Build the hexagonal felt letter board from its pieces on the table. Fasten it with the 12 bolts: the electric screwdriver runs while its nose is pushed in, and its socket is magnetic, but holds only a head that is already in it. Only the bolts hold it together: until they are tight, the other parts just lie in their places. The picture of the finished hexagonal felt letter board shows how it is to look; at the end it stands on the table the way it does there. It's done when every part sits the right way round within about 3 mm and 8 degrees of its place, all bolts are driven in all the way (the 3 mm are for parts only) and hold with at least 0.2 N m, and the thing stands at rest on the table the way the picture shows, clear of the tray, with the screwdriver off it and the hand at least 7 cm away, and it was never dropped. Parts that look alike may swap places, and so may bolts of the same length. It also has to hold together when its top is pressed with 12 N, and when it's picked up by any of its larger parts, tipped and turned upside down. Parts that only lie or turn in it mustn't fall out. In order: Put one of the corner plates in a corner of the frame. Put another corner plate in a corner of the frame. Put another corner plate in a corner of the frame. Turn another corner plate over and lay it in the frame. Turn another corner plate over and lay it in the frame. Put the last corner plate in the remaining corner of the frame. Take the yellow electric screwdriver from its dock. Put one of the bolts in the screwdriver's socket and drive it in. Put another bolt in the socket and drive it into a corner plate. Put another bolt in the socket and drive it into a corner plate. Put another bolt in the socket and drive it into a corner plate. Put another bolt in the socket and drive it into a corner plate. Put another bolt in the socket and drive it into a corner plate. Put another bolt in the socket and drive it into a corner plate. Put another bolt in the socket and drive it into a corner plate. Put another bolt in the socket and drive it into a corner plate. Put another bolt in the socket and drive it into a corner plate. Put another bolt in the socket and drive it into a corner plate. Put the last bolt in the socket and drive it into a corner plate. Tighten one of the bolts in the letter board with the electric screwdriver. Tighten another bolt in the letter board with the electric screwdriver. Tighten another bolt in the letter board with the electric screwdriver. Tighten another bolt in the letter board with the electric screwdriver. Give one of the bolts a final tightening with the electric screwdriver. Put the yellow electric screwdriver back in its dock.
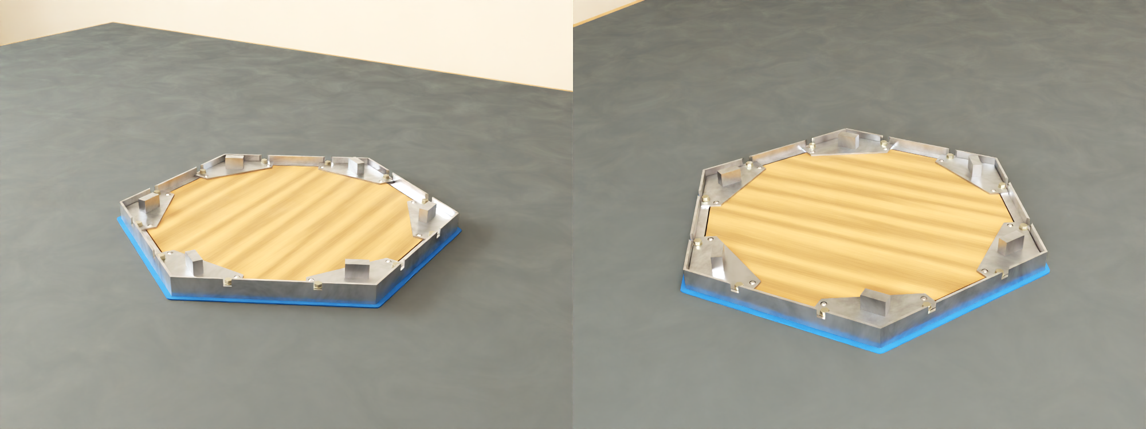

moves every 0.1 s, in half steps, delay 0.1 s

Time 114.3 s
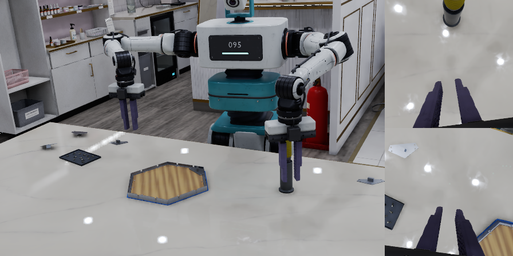C519 R426644681500600500593501462025e408574756 L553645558501600498600499506026e603566614

L588510502500520500500
L590514509500522500500
L588514510500522500500
L590514509500522500500e559500522
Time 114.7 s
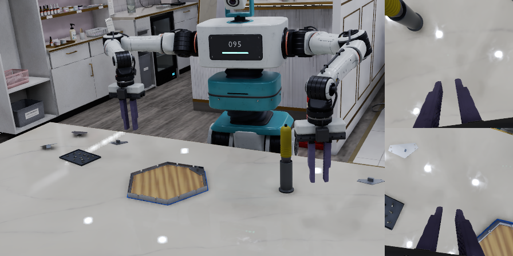C519 R426644681500600500593501462025e408573756 L573647559501600498600499490026e618566617

L591514510501522499500
L593514512501522499500
L593514512500522500500
L593514512500522500500
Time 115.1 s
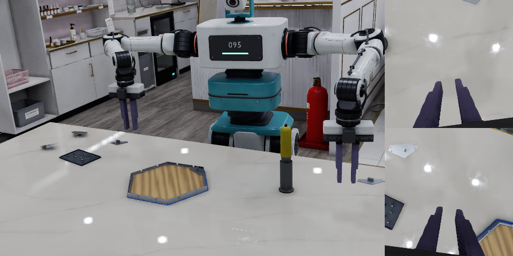C519 R426644681500600500593501462025e408574756 L594650561500600498596499473026e631567623

L591514513501524499500
L594514513501522499500
L594514513500522500500e538506530
L593514512500522500500
